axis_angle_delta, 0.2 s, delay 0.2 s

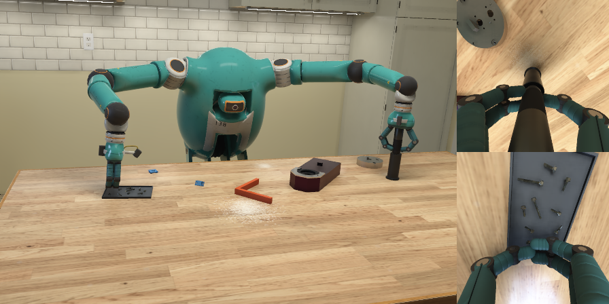R 549 -499 15, 9 -11 -99, 100 4 9, 0, tips 0 -5 129, 12 5 130, -12 4 130. L 578 500 105, 2 -2 -100, 73 68 0, 21, tips 0 20 129, 12 -18 131, -12 -18 131. Base. Camera 1914 -505 527, -92 26 -28, 26 97 4

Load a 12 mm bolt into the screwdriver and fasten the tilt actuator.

right position: 0.0 0.2 1.0; rotation: 0.69 0.07 -0.72 0.3; thumb: 0.0 0.1 -0.1; index: 0.0 -0.1 0.0; middle: 0.0 -0.1 -0.1
left position: 0.1 0.1 0.8; gripper: 0.6; thumb: 0.0 -1.3 -0.6; index: 0.0 1.4 -0.7; middle: 0.0 1.3 -0.6
base: 0.0 0.0 0.0
